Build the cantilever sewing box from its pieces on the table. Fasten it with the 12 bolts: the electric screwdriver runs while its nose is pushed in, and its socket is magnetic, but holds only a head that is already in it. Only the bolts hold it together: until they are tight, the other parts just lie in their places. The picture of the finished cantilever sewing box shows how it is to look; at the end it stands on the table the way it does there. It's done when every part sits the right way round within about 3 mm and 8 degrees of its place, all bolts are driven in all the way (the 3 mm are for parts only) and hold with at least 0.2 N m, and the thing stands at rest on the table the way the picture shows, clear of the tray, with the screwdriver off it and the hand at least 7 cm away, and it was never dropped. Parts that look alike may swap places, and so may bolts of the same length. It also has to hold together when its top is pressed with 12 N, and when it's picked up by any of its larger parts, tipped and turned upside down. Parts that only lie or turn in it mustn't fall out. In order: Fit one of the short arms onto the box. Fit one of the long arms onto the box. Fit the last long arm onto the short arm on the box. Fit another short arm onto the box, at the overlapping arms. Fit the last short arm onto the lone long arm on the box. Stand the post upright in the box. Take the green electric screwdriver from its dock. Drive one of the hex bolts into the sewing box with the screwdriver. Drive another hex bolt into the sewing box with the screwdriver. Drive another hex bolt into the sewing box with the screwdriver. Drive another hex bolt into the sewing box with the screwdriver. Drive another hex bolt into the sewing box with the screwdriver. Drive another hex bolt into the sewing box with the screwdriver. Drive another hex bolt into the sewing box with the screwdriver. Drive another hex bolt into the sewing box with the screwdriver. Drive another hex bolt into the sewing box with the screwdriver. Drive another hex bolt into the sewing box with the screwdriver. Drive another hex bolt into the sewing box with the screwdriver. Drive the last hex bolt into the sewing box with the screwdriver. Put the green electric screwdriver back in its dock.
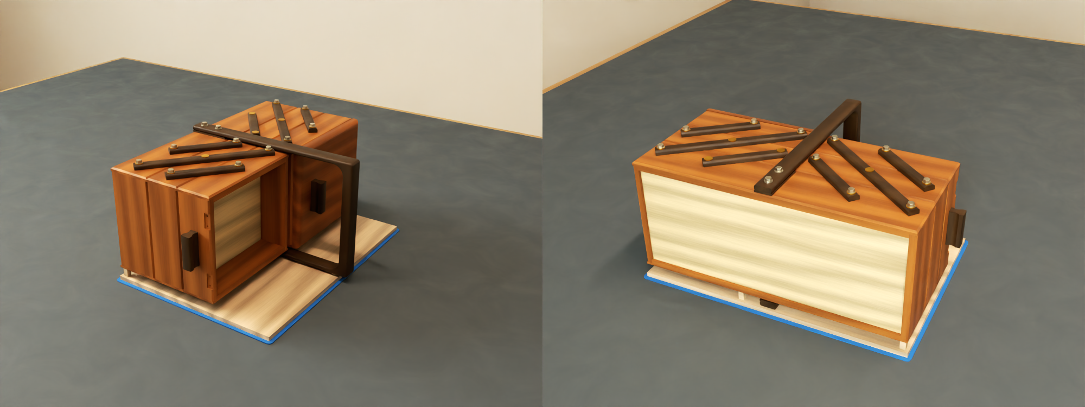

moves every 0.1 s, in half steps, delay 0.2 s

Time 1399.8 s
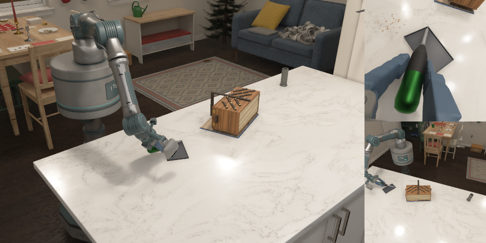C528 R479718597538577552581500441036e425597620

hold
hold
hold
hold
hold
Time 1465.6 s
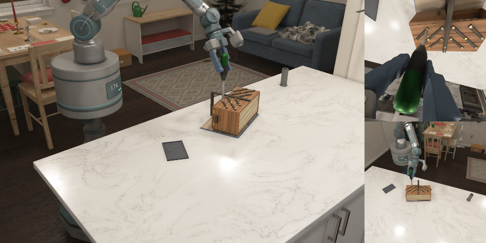C528 R552655669533585459578500562036e454541703

R497500498500500500500
hold
hold
hold
hold
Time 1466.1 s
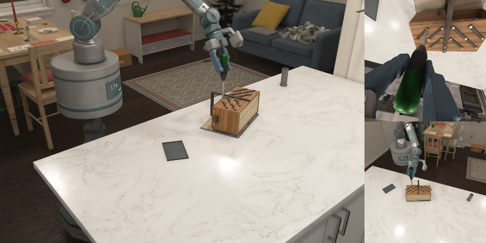C528 R552655669533585459578500562036e455542703

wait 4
R496496499
R496492499
R498490499
R500490497
R500492497
R498498499
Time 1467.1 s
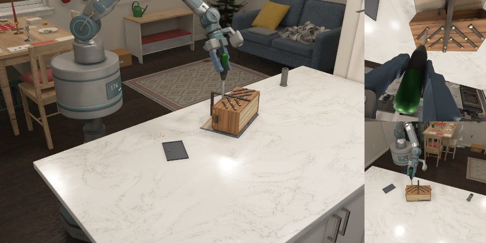C528 R552654669532585459578500562036e454541703

R498500499
R497502500
R496500499
hold
hold
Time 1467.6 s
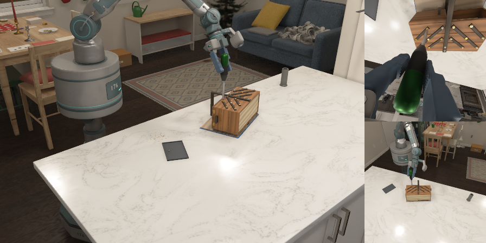C528 R552655668533585459578500562036e455542703

hold
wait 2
R497496500
R497500500
R497504500
R497508500
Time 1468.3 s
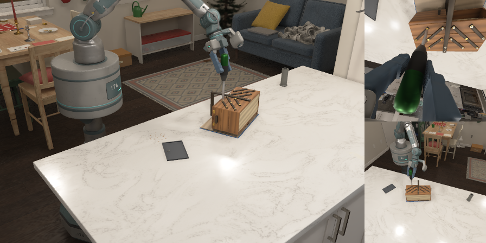C528 R552656668533585459578500562036e455542703

R497508500
R497510500
hold
R497506498
hold
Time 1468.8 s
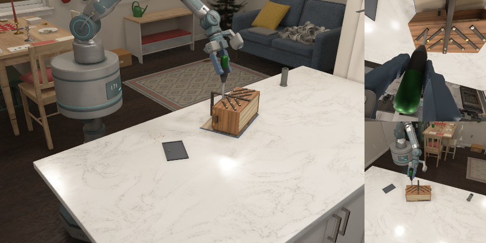C528 R552657669532585458578501562036e456543703

R497506498
hold
hold
R496508499
hold
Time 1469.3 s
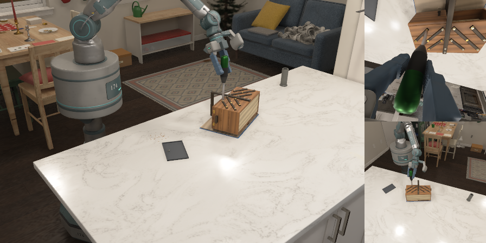C528 R552658669532585458578501562036e456543703

hold
hold
hold
R497506498
hold
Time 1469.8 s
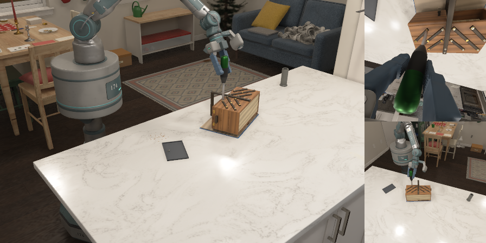C528 R552658669532585458578501562036e456544703

R497508498
hold
hold
hold
hold
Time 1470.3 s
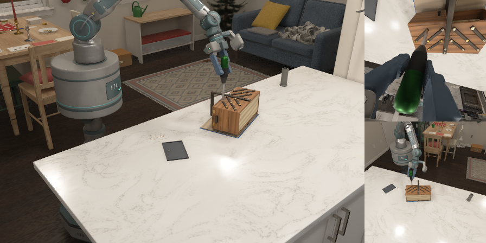C528 R552658669532585458578501562036e457544703

hold
hold
R496508499
hold
hold
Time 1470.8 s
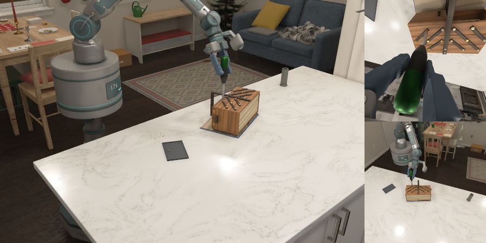C528 R552658669532585458578501562036e457544703

hold
hold
R497508498
hold
hold
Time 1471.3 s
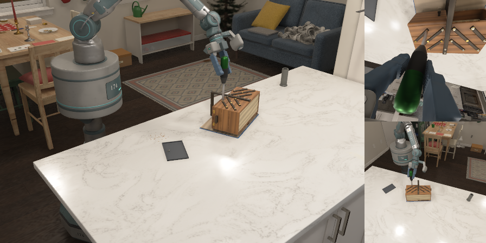C528 R552658669532585458578501562036e457544703

hold
hold
hold
hold
R496508499
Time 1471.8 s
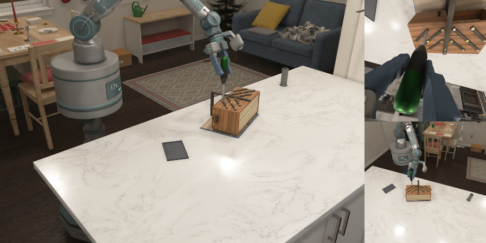C528 R552659669532585458578501562036e457544702

hold
hold
hold
hold
hold
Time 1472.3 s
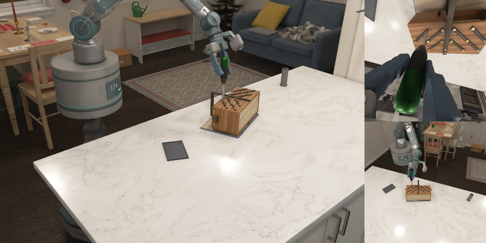C528 R552659669532585458578501562036e457544703

R497508498
hold
hold
hold
hold
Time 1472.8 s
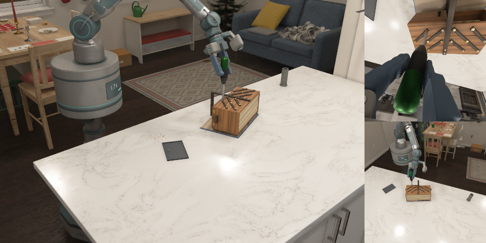C528 R552659668533585459578501563036e457544702

hold
hold
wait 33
R496502499
R496496499
R497490500
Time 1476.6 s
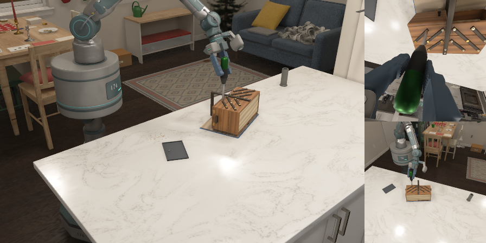C528 R552659668532585458578501562036e457544703

R497486498
R494472495
R488454489501502498500
R466454468498512499500
R444476444499522502500
